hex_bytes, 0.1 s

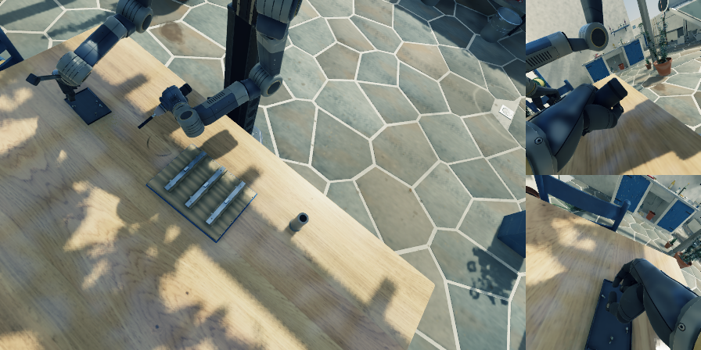R -554 849 656, -17 98 -13, -63 0 78, 1, tips 17 35 107, 18 60 108, 6 43 74, -10 40 66, -21 39 60. L -181 844 689, -9 86 51, 62 45 -64, 0, tips 36 -65 102, 20 -35 71, 5 -34 71, -9 -30 67, -21 -28 65. Base. Camera 907, 15 89 42, 99 -17 0

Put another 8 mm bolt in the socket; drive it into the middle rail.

800800800800800800FD1800800800800800800800800800800800800800800800800800800800800800FFF80B7EC7FB80080080080080080080080080080E7FF800800800800
